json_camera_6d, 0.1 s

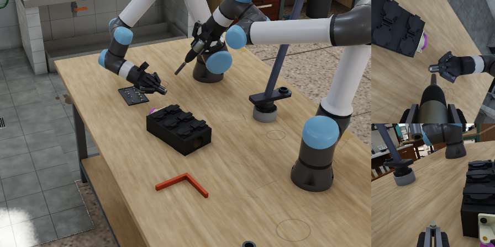R -104 -142 2179, 86 49 -11, -45 65 -61, 2. L 52 -298 1982, -52 55 65, -74 -67 -2, 34. Camera 1946, 2 -83 -55
{"right": {"position": [-0.104, -0.142, 2.179], "rotation": [0.228, -0.578, -0.783, -0.451, 0.650, -0.611], "gripper": 0.002}, "left": {"position": [0.052, -0.298, 1.982], "rotation": [-0.430, 0.489, -0.759, -0.738, -0.674, -0.016], "gripper": 0.034}}

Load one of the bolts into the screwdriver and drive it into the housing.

{"right": {"position": [-0.091, -0.143, 2.171], "rotation": [0.210, -0.696, -0.686, -0.446, 0.557, -0.701], "gripper": 0.000}, "left": {"position": [0.052, -0.298, 1.982], "rotation": [-0.431, 0.489, -0.759, -0.737, -0.676, -0.017], "gripper": 0.024}}
